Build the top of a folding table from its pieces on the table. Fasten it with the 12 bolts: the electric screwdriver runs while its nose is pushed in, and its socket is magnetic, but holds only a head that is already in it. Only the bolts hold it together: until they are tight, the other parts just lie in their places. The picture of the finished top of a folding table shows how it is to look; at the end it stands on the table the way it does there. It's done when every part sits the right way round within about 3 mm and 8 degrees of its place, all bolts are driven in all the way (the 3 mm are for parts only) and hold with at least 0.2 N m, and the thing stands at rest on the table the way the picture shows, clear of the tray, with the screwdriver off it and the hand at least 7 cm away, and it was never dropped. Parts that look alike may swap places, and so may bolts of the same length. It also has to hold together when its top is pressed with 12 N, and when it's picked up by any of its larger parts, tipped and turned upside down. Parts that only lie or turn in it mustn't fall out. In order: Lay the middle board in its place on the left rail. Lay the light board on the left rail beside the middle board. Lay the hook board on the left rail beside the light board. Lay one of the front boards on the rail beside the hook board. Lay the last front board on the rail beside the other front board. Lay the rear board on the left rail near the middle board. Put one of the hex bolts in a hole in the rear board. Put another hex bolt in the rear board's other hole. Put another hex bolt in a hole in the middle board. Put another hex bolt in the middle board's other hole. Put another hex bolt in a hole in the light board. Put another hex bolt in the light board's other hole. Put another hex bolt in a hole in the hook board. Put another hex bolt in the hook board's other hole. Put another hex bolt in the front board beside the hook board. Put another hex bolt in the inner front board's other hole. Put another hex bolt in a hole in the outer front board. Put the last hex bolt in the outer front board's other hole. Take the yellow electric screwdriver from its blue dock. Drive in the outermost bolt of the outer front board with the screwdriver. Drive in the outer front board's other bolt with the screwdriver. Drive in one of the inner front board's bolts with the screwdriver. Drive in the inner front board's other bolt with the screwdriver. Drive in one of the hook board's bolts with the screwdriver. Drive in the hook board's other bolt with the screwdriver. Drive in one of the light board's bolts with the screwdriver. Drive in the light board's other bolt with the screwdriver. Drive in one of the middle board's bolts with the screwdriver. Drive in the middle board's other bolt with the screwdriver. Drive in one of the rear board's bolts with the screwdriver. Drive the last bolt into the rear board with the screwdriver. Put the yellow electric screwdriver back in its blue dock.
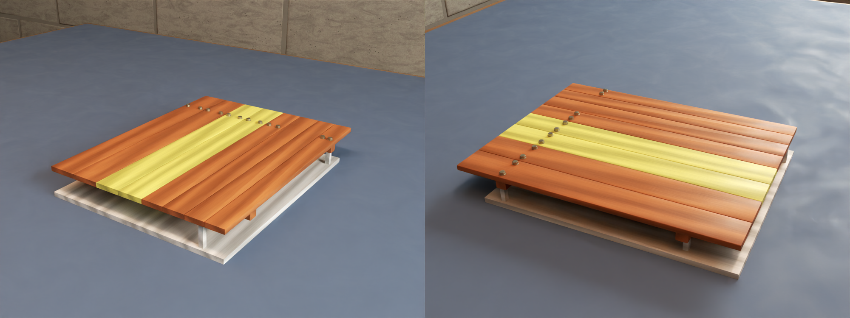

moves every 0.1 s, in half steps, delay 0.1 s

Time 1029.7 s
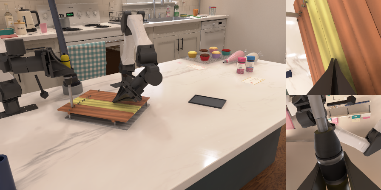C522 R434568473596500528472502596031 L467602481425562477552577538002

R507488499
R504488502
R501488504
R500488500
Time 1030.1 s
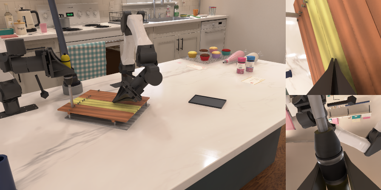C522 R435568473596501528472501596031 L467602481425562477552577538002

R500488497
hold
hold
hold
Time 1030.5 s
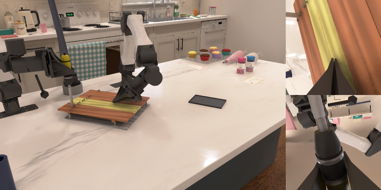C522 R435568473596501527473501596031 L467602481425562477552577538002

hold
hold
hold
hold
